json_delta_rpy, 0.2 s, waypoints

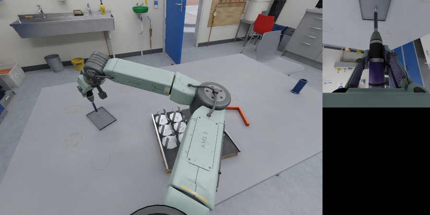R 789 312 169, 47 55 -69, -75 67 1, 32. Base. Camera 240 -3 543, 74 -3 -67, -4 -100 0

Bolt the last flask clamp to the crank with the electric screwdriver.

{"arm": {"position": {"x": 0.3, "y": 1.7, "z": 0.9}, "rotation": {"roll": 0.4, "pitch": 0.0, "yaw": 0.3}, "grip": 0.17}, "base": {"forward": 0.5, "left": -0.7, "turn_left": 0.0}}
